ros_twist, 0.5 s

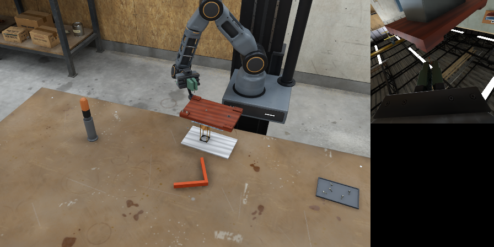R 304 -208 225, 78 60 21, -61 79 0, 6. Base. Camera 1387 123 979, -72 -24 -65, -32 95 0

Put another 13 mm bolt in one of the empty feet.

twist: {linear: {x: -0.002, y: -0.001, z: -0.024}, angular: {x: 0.00, y: 0.00, z: 0.00}}
gripper: {position: 0.000}
cmd_vel: {linear: {x: 0.000, y: 0.000}, angular: {z: 0.000}}
